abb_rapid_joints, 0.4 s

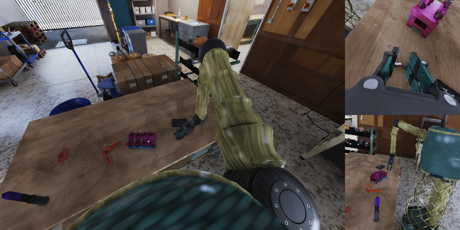R joints 108 24 -12 107 70 -55 -5, 565 -312 802, 7 78 -63, 100 -5 5, 30. Torso joints 764. Base. Head -27 47. Camera 121 -39 1612, 61 -31 -73, -45 -89 0
MoveAbsJ [108.4,24.0,-12.2,106.6,70.0,-55.2,-5.5], vmax, fine, tool0;
g_MoveTo 29.9;
Set_torso [764.3];
Set_base [0.0,0.0,0.0];
Set_head [-27.0,46.9];

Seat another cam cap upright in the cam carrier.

MoveAbsJ [101.8,29.0,-9.1,97.2,60.6,-71.8,1.1], vmax, fine, tool0;
g_MoveTo 26.9;
Set_base [-0.1,0.0,0.0];
